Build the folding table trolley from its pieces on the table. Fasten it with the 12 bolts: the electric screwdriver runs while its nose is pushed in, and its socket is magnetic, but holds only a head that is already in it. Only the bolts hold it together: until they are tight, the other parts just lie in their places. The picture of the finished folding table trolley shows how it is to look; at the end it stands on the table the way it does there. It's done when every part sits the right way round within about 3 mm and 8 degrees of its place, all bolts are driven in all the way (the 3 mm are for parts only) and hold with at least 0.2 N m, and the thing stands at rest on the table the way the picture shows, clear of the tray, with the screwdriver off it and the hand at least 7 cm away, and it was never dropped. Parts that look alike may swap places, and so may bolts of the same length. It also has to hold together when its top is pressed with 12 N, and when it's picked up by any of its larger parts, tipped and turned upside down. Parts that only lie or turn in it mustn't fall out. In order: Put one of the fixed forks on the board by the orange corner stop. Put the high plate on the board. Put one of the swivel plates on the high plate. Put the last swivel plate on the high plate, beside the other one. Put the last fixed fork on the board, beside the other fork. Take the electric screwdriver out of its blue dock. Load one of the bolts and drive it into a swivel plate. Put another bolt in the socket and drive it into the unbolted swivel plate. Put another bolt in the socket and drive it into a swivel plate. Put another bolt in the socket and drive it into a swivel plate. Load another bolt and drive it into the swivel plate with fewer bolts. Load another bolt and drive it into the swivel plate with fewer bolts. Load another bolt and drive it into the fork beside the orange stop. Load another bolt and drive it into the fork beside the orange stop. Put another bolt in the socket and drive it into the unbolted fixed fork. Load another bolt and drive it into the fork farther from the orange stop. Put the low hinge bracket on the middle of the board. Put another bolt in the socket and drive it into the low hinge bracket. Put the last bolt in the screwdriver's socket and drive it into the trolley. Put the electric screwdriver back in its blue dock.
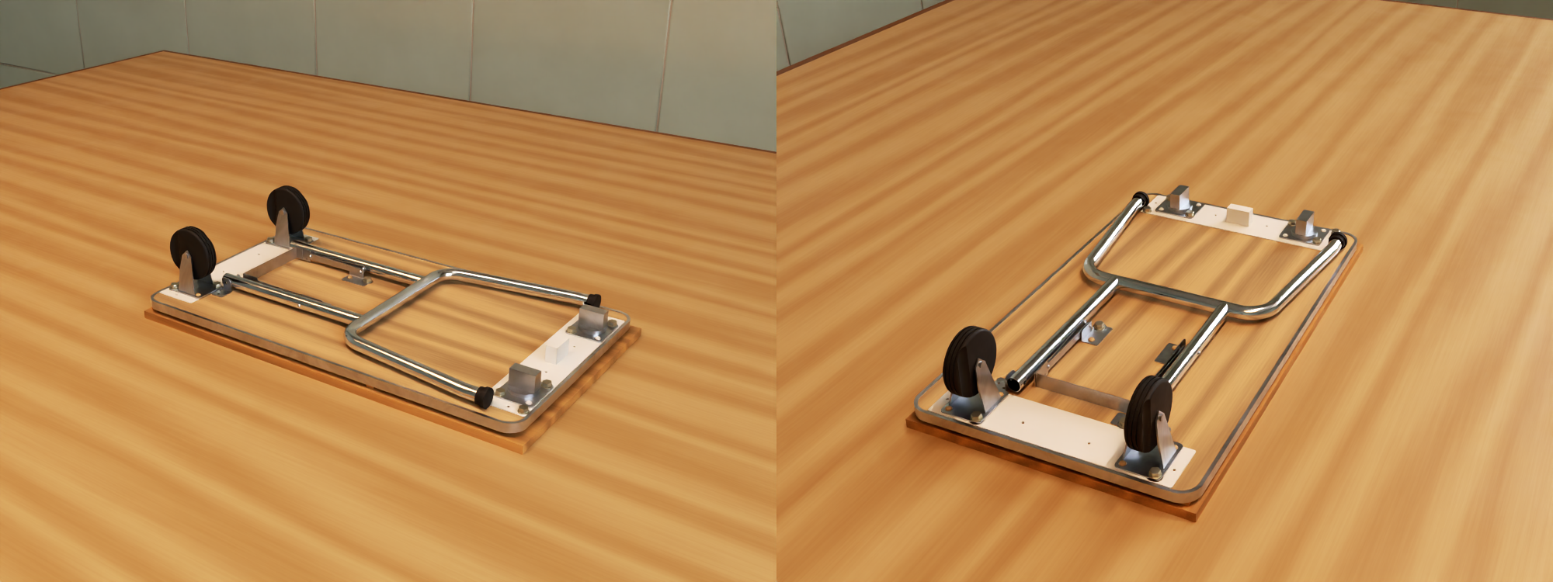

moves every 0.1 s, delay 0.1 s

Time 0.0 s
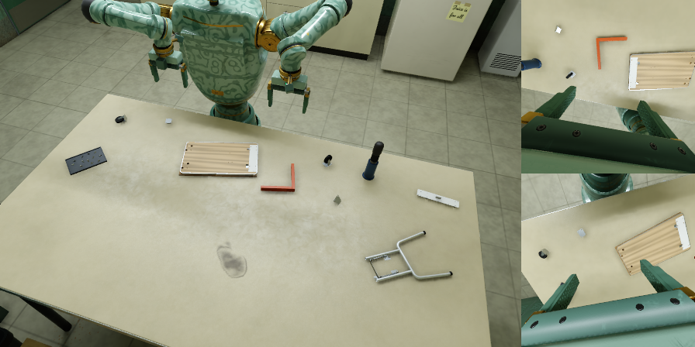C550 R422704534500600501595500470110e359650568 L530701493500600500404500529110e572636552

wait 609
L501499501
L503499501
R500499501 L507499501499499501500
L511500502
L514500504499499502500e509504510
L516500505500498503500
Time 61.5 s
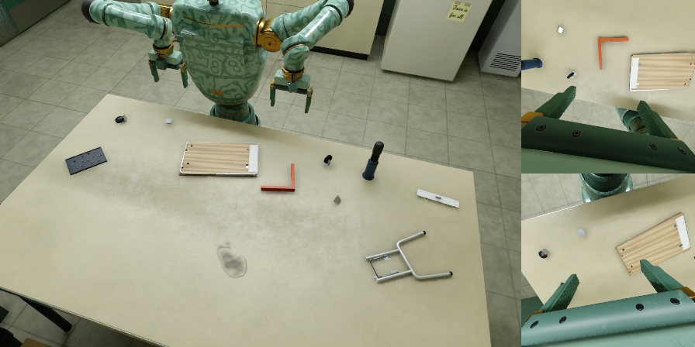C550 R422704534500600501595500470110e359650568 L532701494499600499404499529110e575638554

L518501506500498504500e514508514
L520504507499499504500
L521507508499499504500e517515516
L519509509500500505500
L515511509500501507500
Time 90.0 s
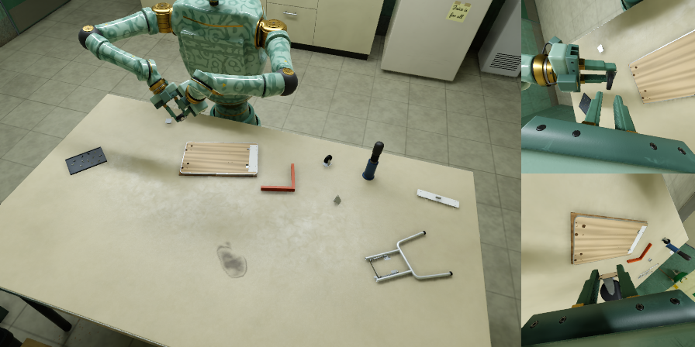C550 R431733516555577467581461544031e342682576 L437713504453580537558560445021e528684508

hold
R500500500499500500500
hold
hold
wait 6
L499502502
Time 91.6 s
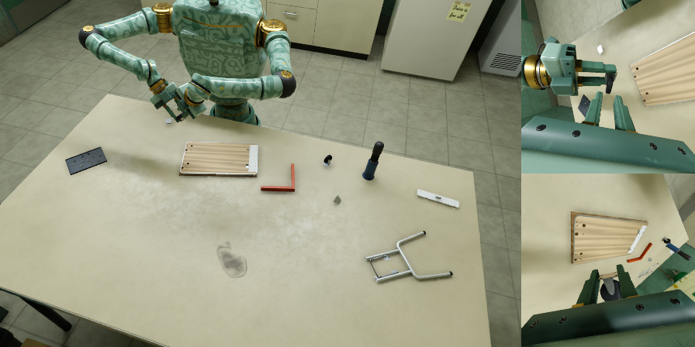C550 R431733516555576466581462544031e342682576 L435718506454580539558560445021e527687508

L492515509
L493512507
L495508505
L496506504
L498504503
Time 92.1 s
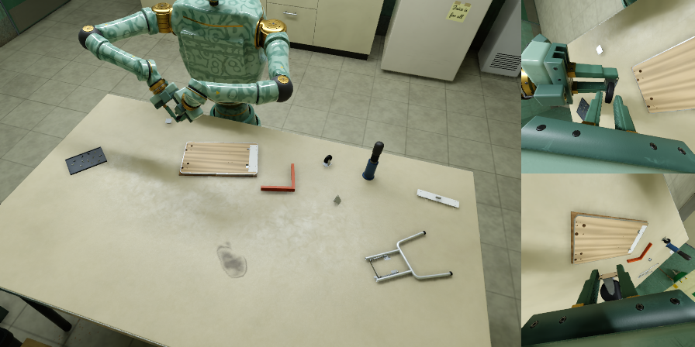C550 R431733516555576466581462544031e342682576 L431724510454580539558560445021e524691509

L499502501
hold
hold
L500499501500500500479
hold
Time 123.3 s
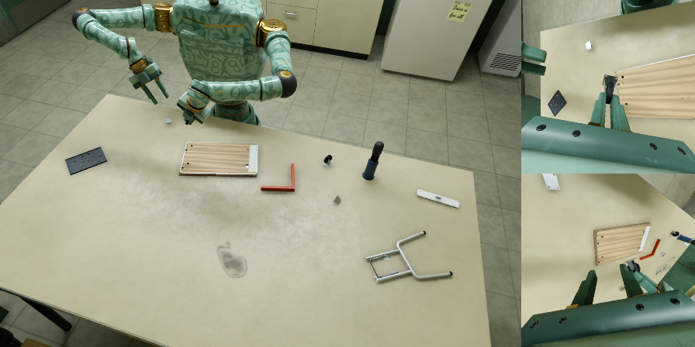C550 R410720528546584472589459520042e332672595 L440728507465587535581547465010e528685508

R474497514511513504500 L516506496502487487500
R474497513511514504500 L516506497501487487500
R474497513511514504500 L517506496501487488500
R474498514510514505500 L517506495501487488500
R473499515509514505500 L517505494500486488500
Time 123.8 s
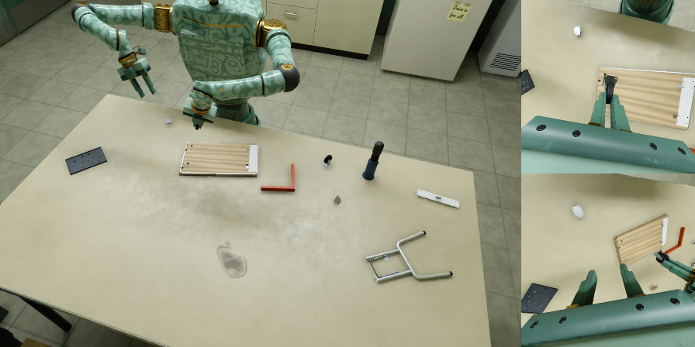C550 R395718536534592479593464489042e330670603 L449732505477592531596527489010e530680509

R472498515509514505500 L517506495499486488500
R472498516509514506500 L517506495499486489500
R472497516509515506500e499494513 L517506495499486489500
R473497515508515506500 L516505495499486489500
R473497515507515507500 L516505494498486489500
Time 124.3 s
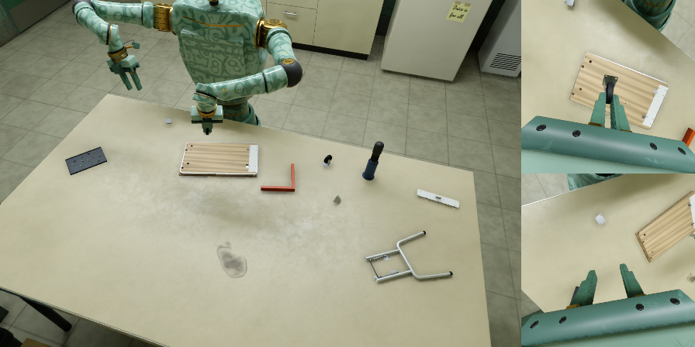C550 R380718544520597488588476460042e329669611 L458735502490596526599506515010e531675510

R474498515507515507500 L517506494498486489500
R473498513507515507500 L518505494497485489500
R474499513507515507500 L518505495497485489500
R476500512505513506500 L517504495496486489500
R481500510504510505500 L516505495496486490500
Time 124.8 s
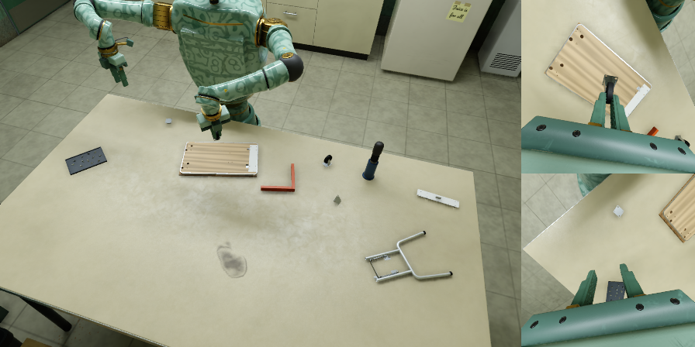C550 R366717551507600497575493434042e328668617 L467738499503598521590488542010e532670510

R487499507503507504500 L516505495495485490500
R494500505502504503500 L517505495495485490500
R498500502 L517504495495486491500
L518504494494486491500
L517505494494486491500e497490501
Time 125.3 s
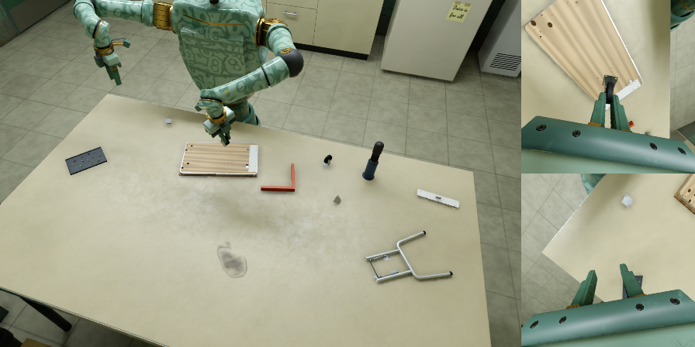C550 R360717554501600500567500426042e328669619 L476741496516597515572478566010e532666511

Re500499500 L517505494493486491500
L516504495493486491500e497494501
Re501495501 L516502497492486491500e501501500
L518507497493485491500
L517503494492486492500e501500500
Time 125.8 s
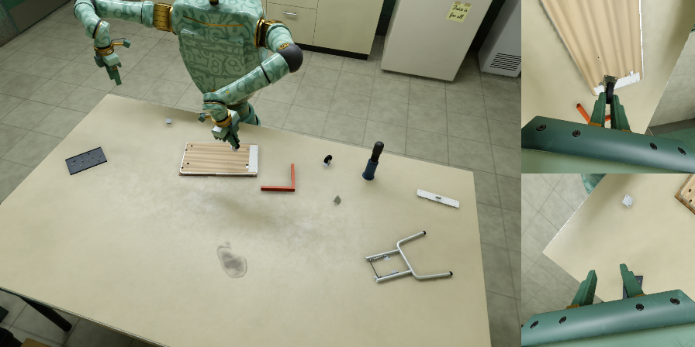C550 R360717555501600501567500426042e328669619 L485744494529595509547477585010e531664511

L516503495491487492500e502503499
Re500500500 L516503496491486492500
L517504495491486493500e501502500
L516505496490487493500e503506499
L516509497491489493500e503511498
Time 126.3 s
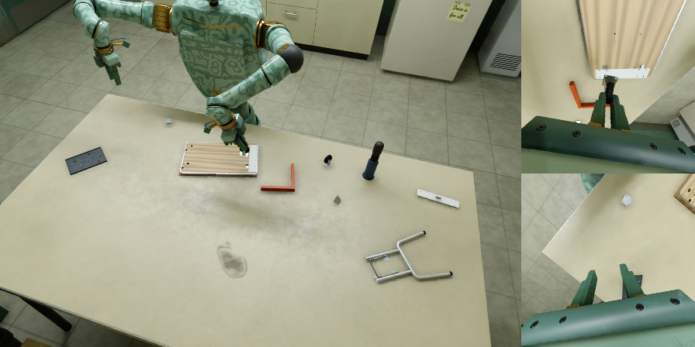C550 R360716554500600500567500426042e328668619 L493746490541591504519487597010e532664511

L513512496493490494500e503514497
L509515497495492496500
L506520499496495498500e500517497
L501520499
L500518500499500500500
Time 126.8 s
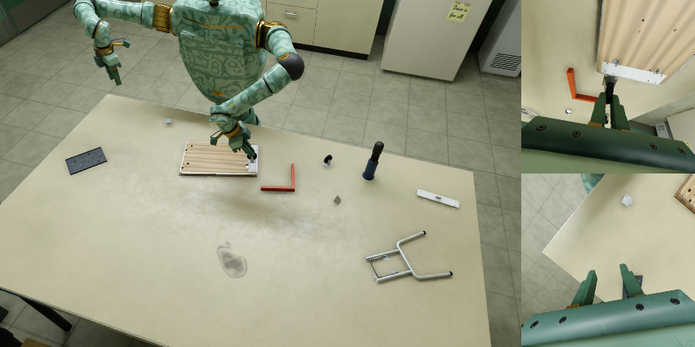C550 R360717554500600500567500426042e328668619 L499754488549587500502498600010e532671510

L500513501
L500507501
L500502501
L500500501
hold
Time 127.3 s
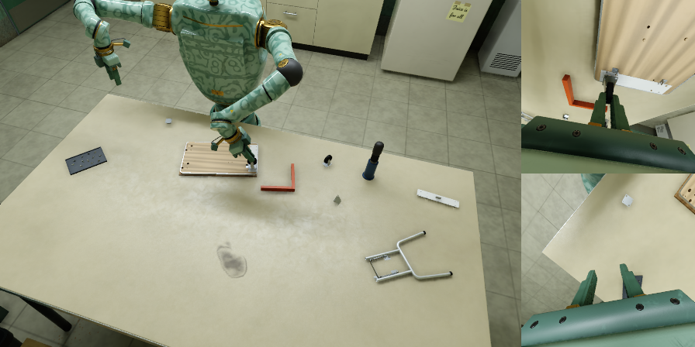C550 R360717554500600501567500426042e328668619 L499760489550587500502499600010e532675509

hold
hold
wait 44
L501499500501500500500
L501500500
L501501500501500500500
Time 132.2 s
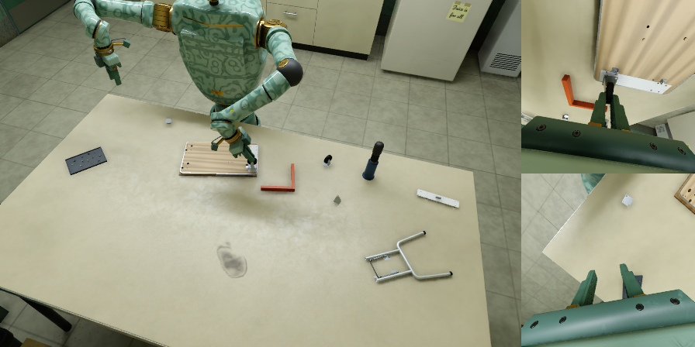C550 R360717554500600501567500426042e328668619 L499760489549587500502498600010e532676509

L501501500
L501501500
L501503500
L500504500
L500503500
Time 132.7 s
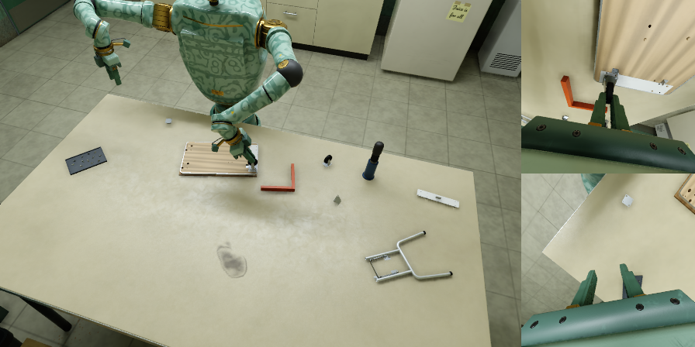C550 R360717554500600501567500426042e328668619 L500762488549587501502498600010e532676509

L500502500
L500502500
L500502500
L500502501
hold
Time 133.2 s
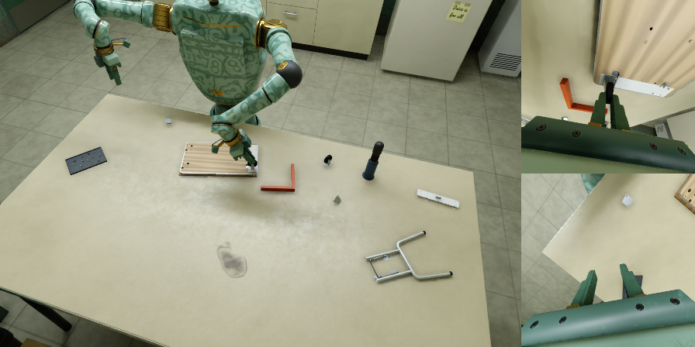C550 R360717554500600500567500426042e328668619 L500763488549587501502498600010e531678509

hold
hold
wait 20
L501501500500500500524
hold
hold
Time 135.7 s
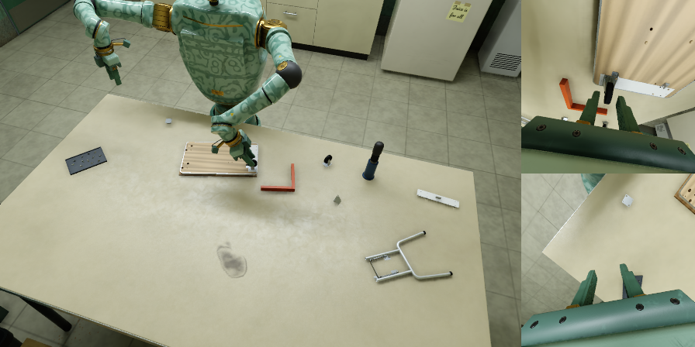C550 R360717554500600501567500426042e328668619 L500763488550587501502498600034e531678509

hold
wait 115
L499497501
L498494501
L497488500
L496483500
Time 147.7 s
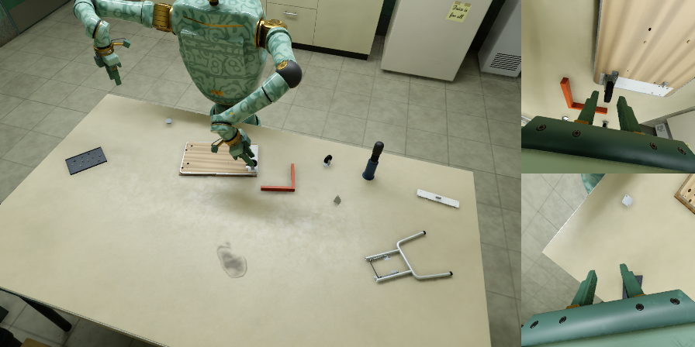C550 R360717554500600501567500426042e328668619 L499762488550587501502498600034e531677509

L495477500
L494471500
L494464500
L494458500
L496456500
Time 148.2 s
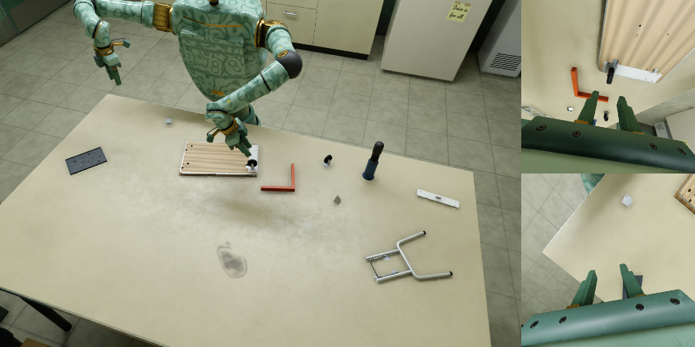C550 R360717554500600501567500426042e328668619 L496746488549587501502498600034e530668510

L499458501
L500462501
L501467500
L501475500
L500484501
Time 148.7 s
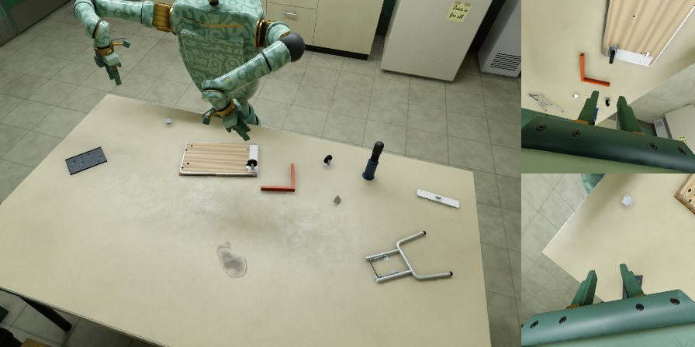C550 R360717554500600501567500426042e328668619 L496726488549587501502498600034e531655514

L500492501
hold
hold
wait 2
B500502500
B499506500
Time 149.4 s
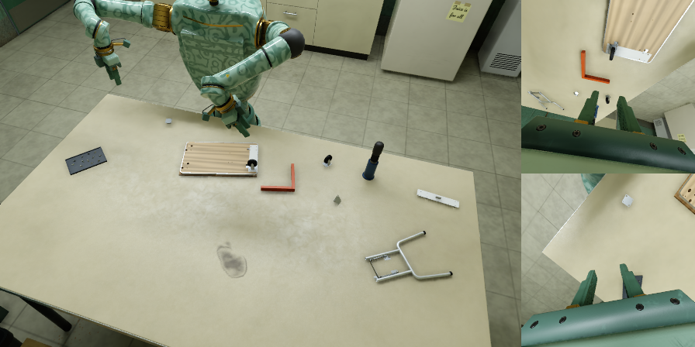C550 R360717554500600501567500426042e328668619 L496723488550587501502498600034e531652516

B498512500
B498519500
B498525499
B497531499
B496536500
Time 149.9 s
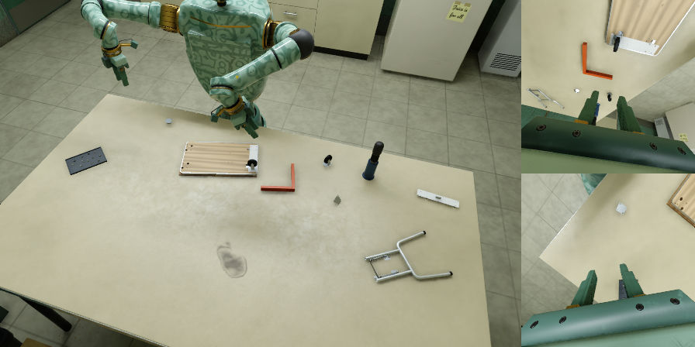C550 R369717553501600500567500426042e336668618 L505723486550587501502498600034e539652514

B495541500
B494546499
B494550499
B494554499
B494557499
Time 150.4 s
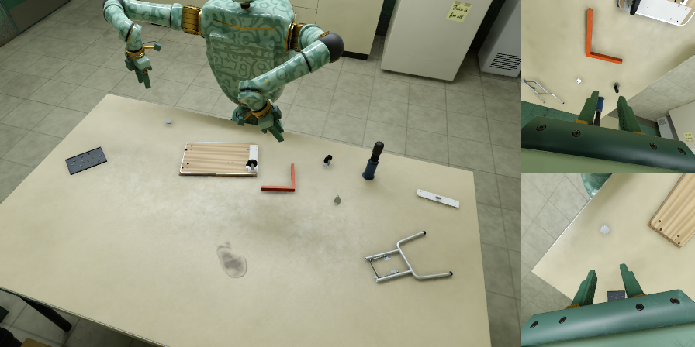C550 R393717548500600500567500426042e359668614 L529723482550587501502498600034e562652509

B494560499
B493562499
B493563499
B493565499
B493564500
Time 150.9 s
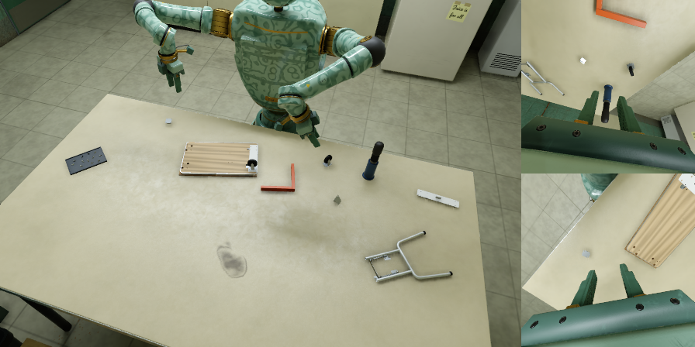C550 R425717542501600500567500426042e391668608 L561723475550587501503498600034e593652503

B493562500
B493561499
B493560499
B493557499
B494554499
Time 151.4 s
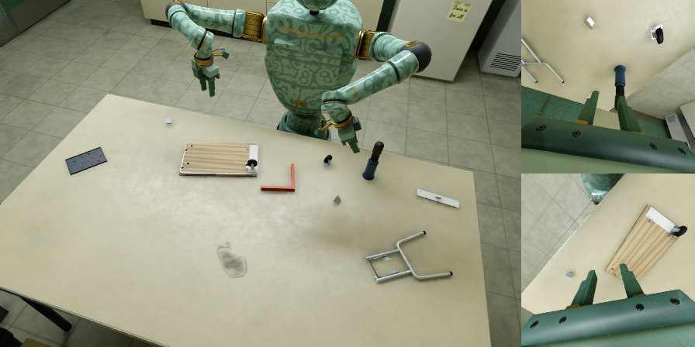C550 R458717536500600501567500426042e424668601 L593723468550587500503498600034e626652496

B494550499
B495546499
B495542499
B496535500
B497530500
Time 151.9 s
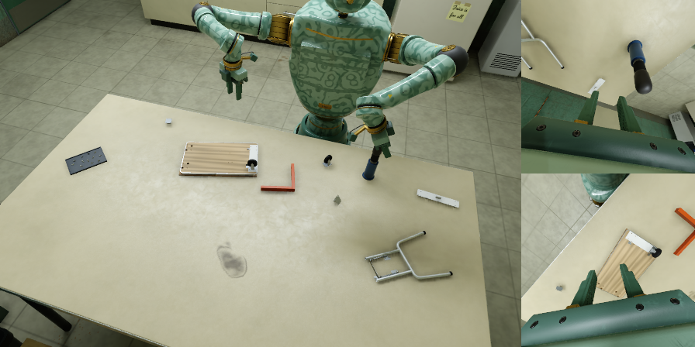C550 R483717531500600501567500425042e450668597 L618723463549587500503498600034e652652491

B497525500
B498519500
B499512500
B499506500
hold
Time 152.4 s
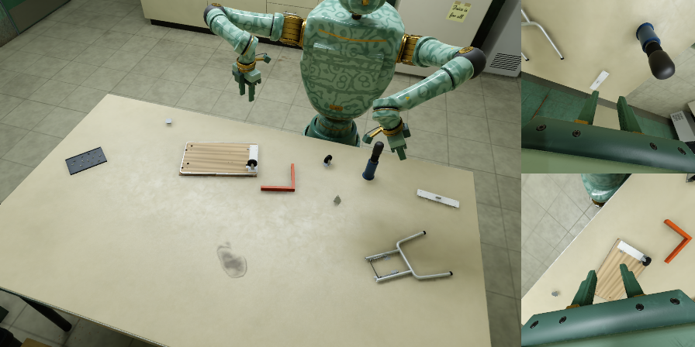C550 R494717529500600501567500425042e462668594 L629723461549587500503498600034e664652488

hold
hold
hold
hold
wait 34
L500500500500500500503
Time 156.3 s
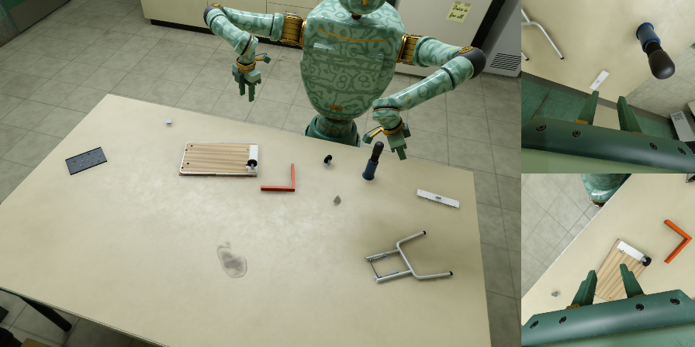C550 R494717529500600501567500425042e462668594 L628723461550587500503498600034e664652488

L503501500500500501500
L506503500500501502492
L513509499501503504500
L521516499502505507495
L528522497502506509500
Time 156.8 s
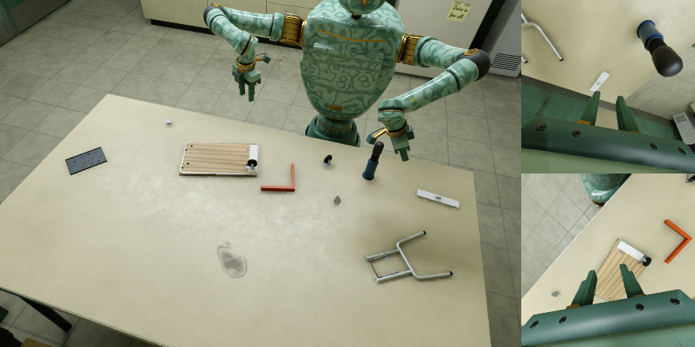C550 R493717529501600500567500425042e462668594 L632726461546589500506497600024e669654488

L533528494503506510497
L535529493503507511500
L535529494502507512500
L535527494502507512500
L537525492502508511500
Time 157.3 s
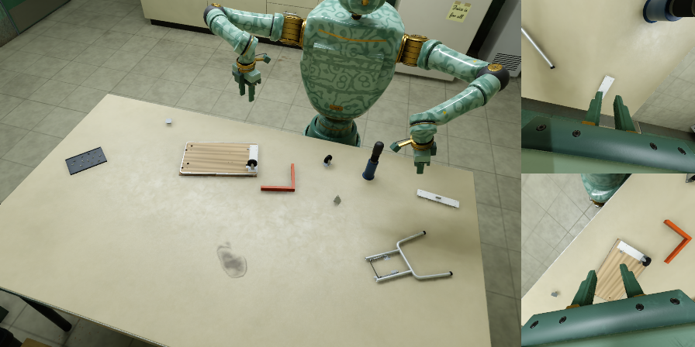C550 R494717529501600500567500425042e462668594 L650741458527596500520495598021e694669493

L538524492501508511500
L538525495500508511503
L534524497500507511500
L529521497500506510496
L522516497500505507500
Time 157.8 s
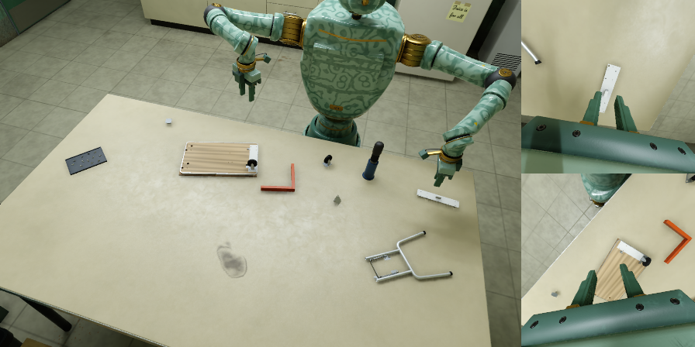C550 R494717529501600500567500425042e462668594 L670755455506600500534498594024e711681506

L514510497500503504500
L507505498500501502500
hold
hold
hold
hold
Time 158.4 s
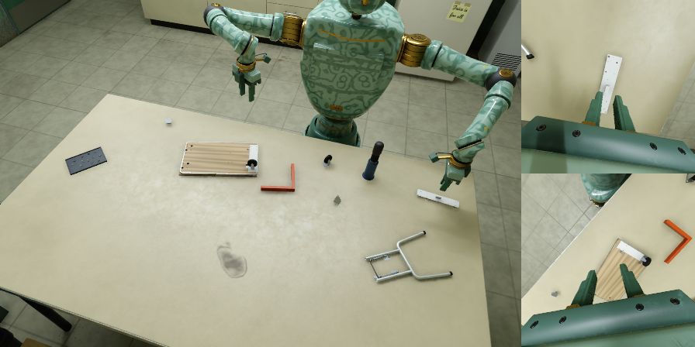C550 R494717529500600501567500425042e462668594 L675759453501600500538500593020e715684510

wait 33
L500502500
L500504500
L501509500500501500500
L501515500
L500519500499500501500
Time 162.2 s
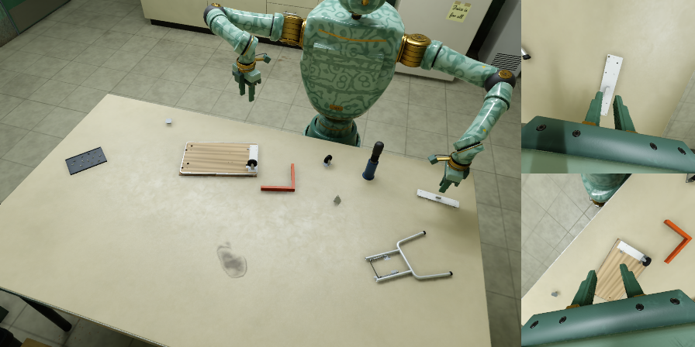C550 R494717529500600500567500425042e462668594 L675762453501600500538500592020e715684509

L499521501499500501500
L500518501
L500514500
L500511500
L500508500
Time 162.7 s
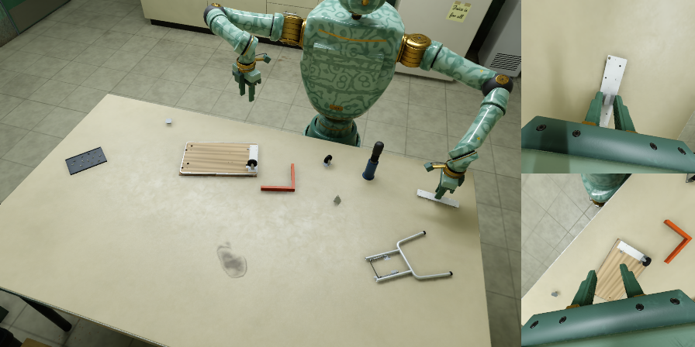C550 R494717529500600500567500425042e462668594 L675771453500600499539501592020e713687508

L501505500
L501503499e498498498
hold
L500500500
hold
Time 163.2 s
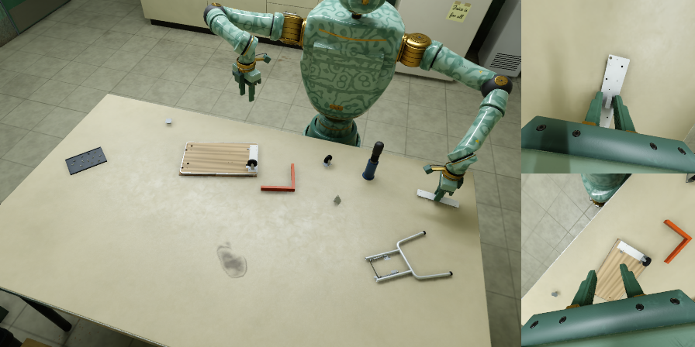C550 R494717529500600501567500425042e462668594 L675774453500600499538501592020e712688507

L500500500500500500480
hold
hold
hold
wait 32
L500497501
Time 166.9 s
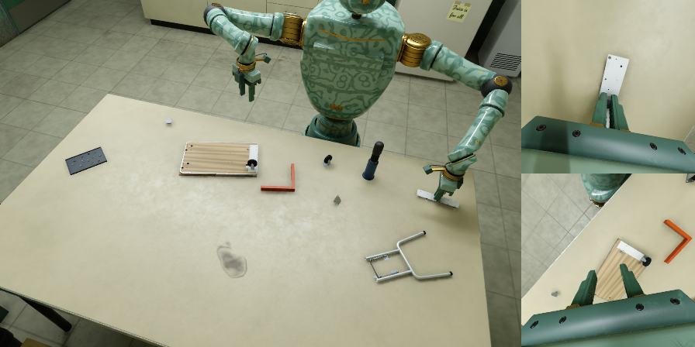C550 R494717529500600501567500425042e462668594 L675774453500600499539501592007e712688507

L500494501
L500488501
L500481502
L500473501
L499465501
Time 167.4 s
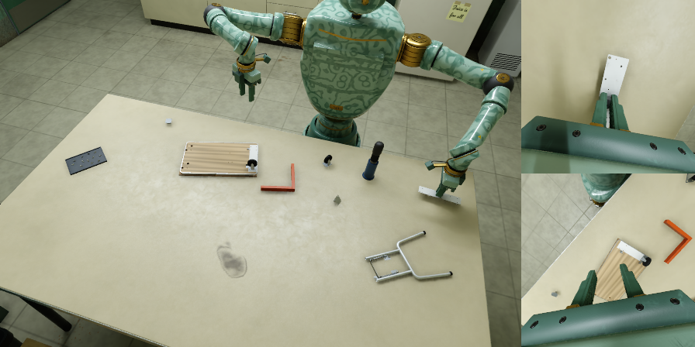C550 R494717529500600501567500425042e462668594 L675768453500600499538501592007e713686508

L499458500
L500454500
L500451500
L500450500
L500449500
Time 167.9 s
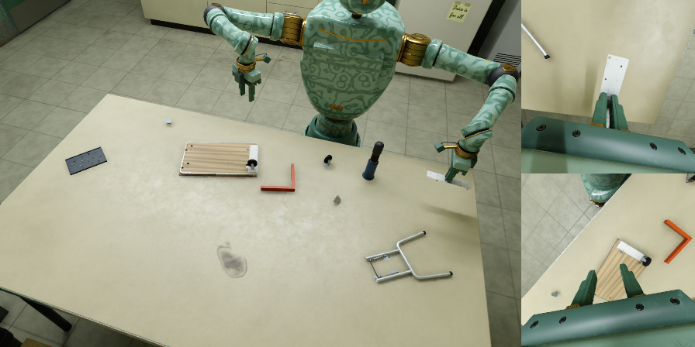C550 R494717529500600501567500425042e462668594 L675744453500600498538502592007e717681512

L500449500e499485500
L500452501
L500456501
L501467501
L500478500
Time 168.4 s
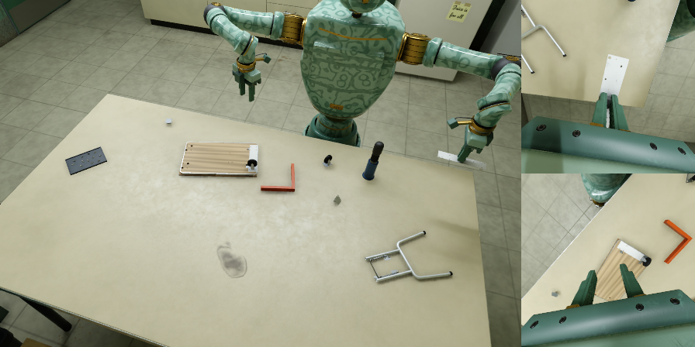C550 R494717529500600501567500425042e462667594 L675719453500600498538502592007e716674512

L500488500
L500495500
hold
hold
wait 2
B500497500
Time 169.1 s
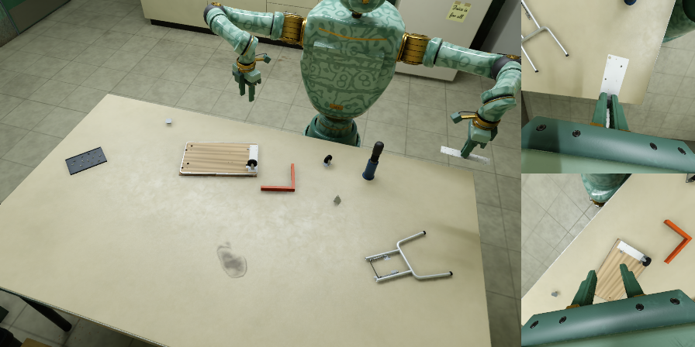C550 R494717529500600501567500425042e462667594 L675715453500600499538501592007e716673512

B500491500
B500484500
B500478500
B500473500
B500467500
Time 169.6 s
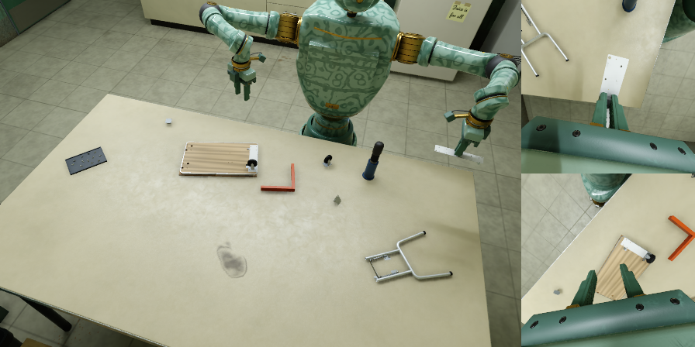C550 R488717531500600501567500425042e457667596 L669715455500600499538501592007e710673514

B500462500
B500457500
B500452499
B500447499
B500444500
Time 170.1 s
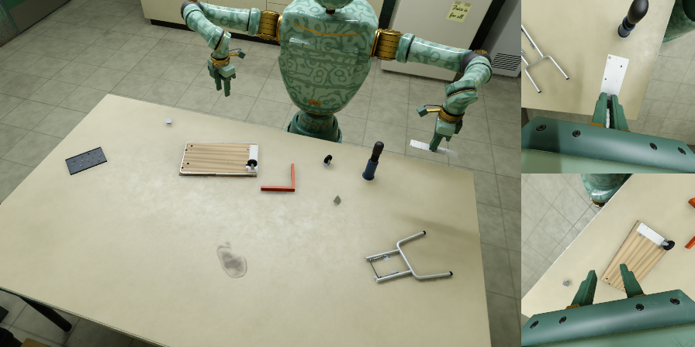C550 R467717538500600501566500425042e436667603 L649715462500600499539501592007e689673520

B500441500
B500438500
B500436500
B499435500
B499436499
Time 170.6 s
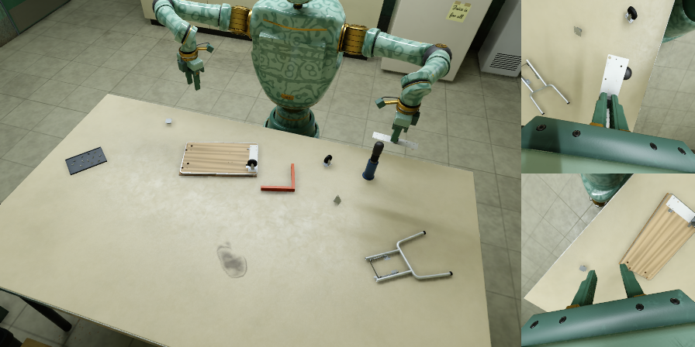C550 R436717548500600501566500425042e405667613 L618715472500600499539501592007e658673530

B500436499
B500437500
B500437500
B500439500
B500440500
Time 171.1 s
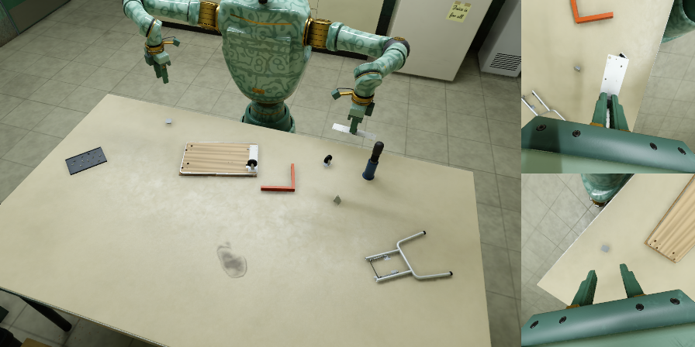C550 R404717559501600501566500425042e373667624 L585715482500600499539501592007e626673541

B500444500
B500448499
L502500500 B500452499
B500456500
B500461500
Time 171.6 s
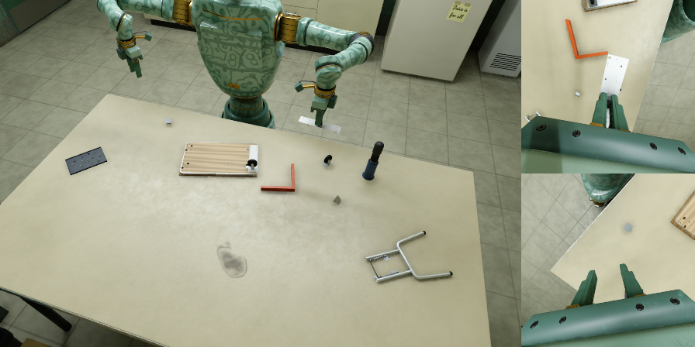C550 R375717568501600500566500425042e345667634 L557715492500600499539501592007e597673550

B500467500
B500473500
B500478500
B500483500
B500490500
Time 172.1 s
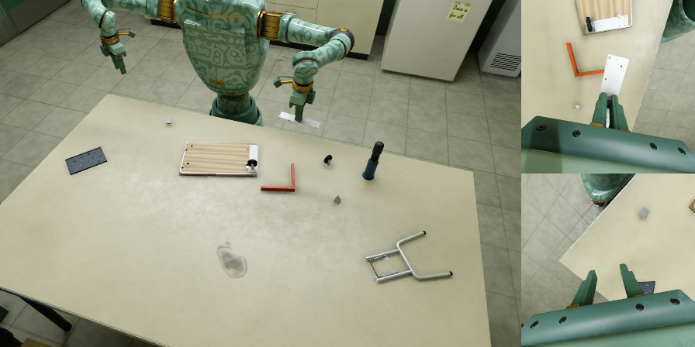C550 R359717574501600500566500425042e328667639 L540715497500600499539501592007e581673555

hold
hold
hold
hold
hold
